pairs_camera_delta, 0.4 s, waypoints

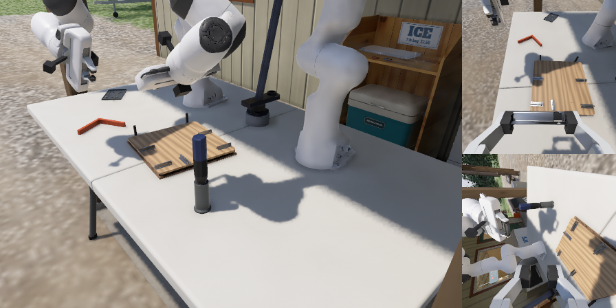R -416 -240 1026, 70 65 -28, -34 66 67, 20. L -166 -190 908, -49 15 86, 81 -30 51, 57. Camera 587, 0 -88 -48

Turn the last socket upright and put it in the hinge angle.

R: position x=+21 y=+18 z=-8 rotation rx=+0.1 ry=+0.3 rz=-0.5 | L: position x=-131 y=+0 z=+63 rotation rx=+3.1 ry=-11.3 rz=-2.0 grip=-10
